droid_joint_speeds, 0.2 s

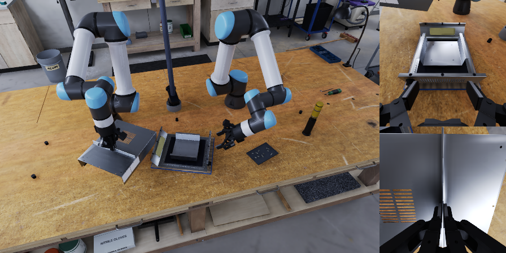R joints -11 -13 123 111 91 -63, 454 -366 204, 1 -1 -100, 79 -62 2, 2. L joints -4 13 118 102 45 51, 472 146 120, -30 -73 -62, -92 38 1, 85. Camera 1235 -184 999, -71 17 -69, 25 97 -2

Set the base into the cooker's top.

[0.44, 0.00, -0.09, -0.10, 0.03, -0.39, 1.00, 0.00, 0.00, 0.00, 0.00, 0.00, 0.00, 0.00]
